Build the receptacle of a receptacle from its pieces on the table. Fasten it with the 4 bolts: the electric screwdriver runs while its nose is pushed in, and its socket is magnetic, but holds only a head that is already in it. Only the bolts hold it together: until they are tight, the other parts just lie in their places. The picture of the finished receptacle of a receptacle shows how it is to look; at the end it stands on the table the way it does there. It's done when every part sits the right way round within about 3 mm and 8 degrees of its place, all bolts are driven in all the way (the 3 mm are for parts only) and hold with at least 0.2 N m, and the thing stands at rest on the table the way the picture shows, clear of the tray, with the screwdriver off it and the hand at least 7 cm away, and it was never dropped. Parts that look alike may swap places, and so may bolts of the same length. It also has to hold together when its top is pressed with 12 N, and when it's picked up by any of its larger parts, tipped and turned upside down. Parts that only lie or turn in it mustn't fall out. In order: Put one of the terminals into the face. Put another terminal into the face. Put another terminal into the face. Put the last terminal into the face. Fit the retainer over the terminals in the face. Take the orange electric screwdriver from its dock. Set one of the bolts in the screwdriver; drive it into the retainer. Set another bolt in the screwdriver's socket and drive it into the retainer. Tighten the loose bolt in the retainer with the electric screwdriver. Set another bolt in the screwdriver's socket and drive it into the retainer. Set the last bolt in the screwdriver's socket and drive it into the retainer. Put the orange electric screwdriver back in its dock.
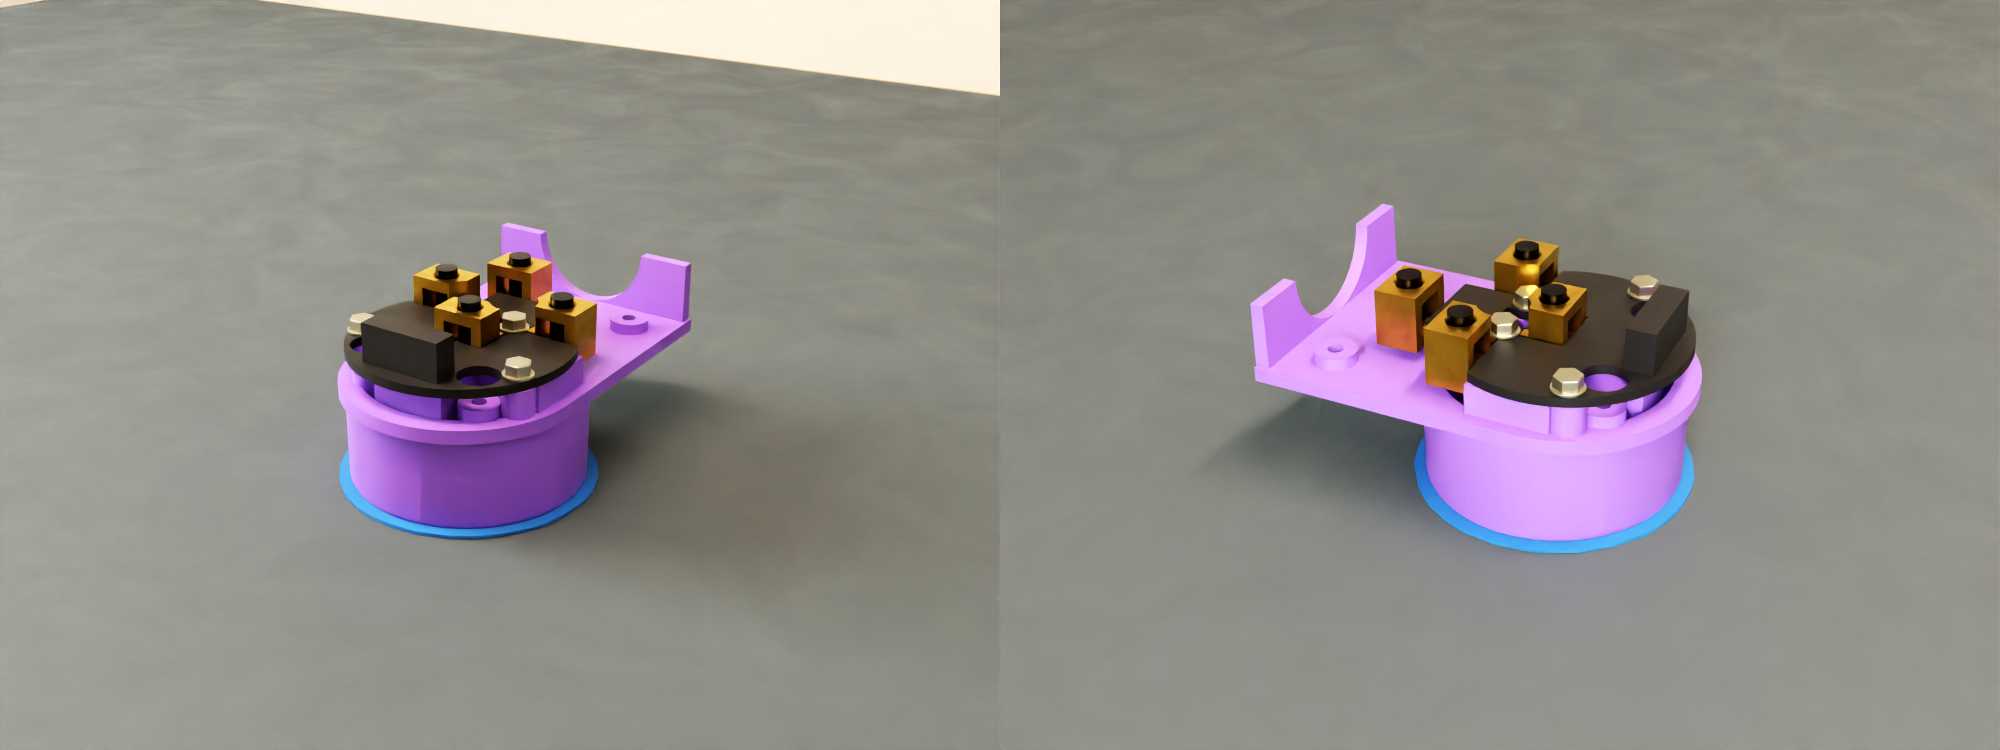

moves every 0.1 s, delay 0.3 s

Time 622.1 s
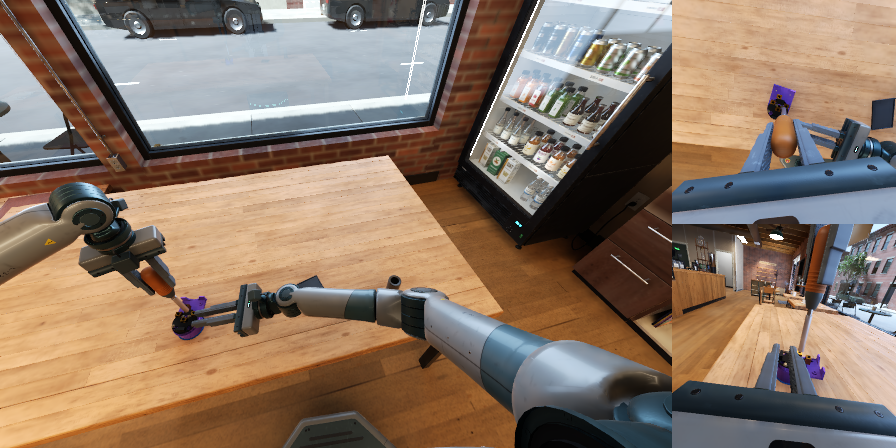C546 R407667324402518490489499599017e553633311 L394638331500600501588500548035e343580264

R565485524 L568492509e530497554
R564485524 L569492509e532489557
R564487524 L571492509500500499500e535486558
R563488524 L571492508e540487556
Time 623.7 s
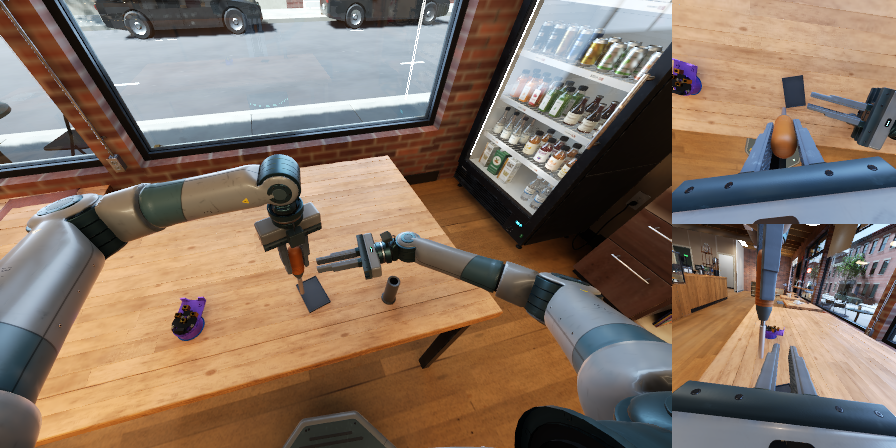C546 R489651357402518490489500599017e614615307 L478632341500600500588500548035e396575324

R562485526e511491497 L570494509
R562486526 L569493509
R562487526 L569492508
R562487526 L568491507
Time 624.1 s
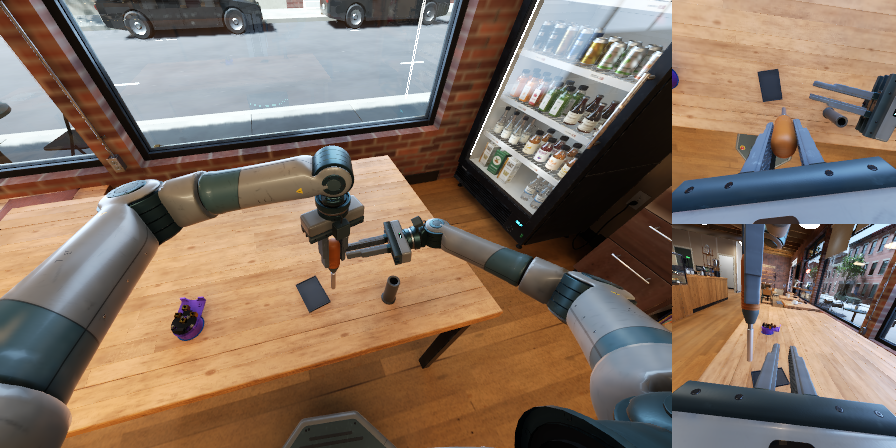C546 R510646365402518489489500599017e622610304 L502629344500600500588500548035e419574331

R561486526 L567491507
R558487523e496492511 L560492507
R551488521 L551493507
R539491515 L536495505
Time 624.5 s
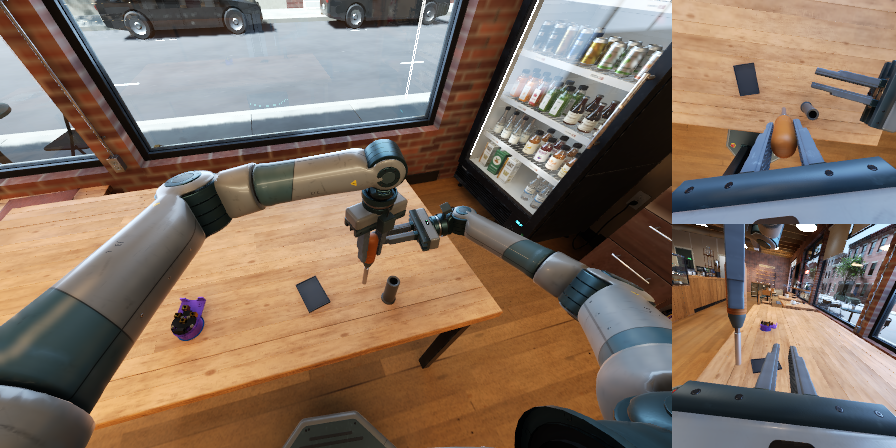C546 R531642374402518489489500599017e625607304 L524628347500600500588500548035e441571334

R526493510 L521496503
R514494505 L509497501
hold
hold
